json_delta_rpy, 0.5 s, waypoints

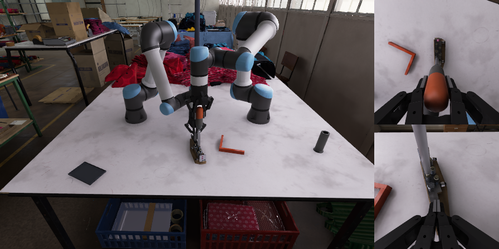R 348 -10 51, 69 0 -73, -1 -100 0, 0. L 426 7 236, 2 2 -100, 25 -97 -1, 35. Camera 1267 -17 686, -85 -3 -52, -3 100 -1

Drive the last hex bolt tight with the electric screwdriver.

{"right": {"position": {"x": 0.0, "y": 0.0, "z": -4.9}, "rotation": {"roll": -0.1, "pitch": 0.5, "yaw": 0.1}}, "left": {"position": {"x": -9.6, "y": -14.7, "z": 5.1}, "rotation": {"roll": 0.1, "pitch": 0.1, "yaw": -13.5}, "grip": 0.30}}
